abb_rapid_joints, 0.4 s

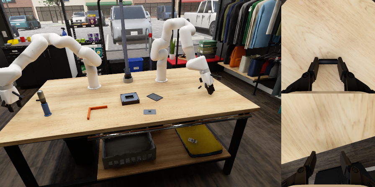R joints -45 41 -15 89 13 51 -135, 394 -850 54, 0 0 -100, 94 -35 0, 60. L joints -25 18 -4 143 31 -8 -20, 462 624 47, 34 29 -89, 65 -76 0, 48. Camera 1522 -112 629, -88 14 -45, 17 98 -4
T_ROB_R: MoveAbsJ [-45.2,41.3,-15.3,89.0,13.1,51.5,-134.5], vmax, fine, tool0;
T_ROB_R: g_MoveTo 60.5;
T_ROB_L: MoveAbsJ [-25.3,17.8,-4.3,142.7,30.6,-7.9,-19.8], vmax, fine, tool0;
T_ROB_L: g_MoveTo 48.1;

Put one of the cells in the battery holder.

T_ROB_L: MoveAbsJ [-14.8,14.3,-15.2,143.2,30.3,-3.8,-18.5], vmax, fine, tool0;
T_ROB_L: g_MoveTo 44.7;
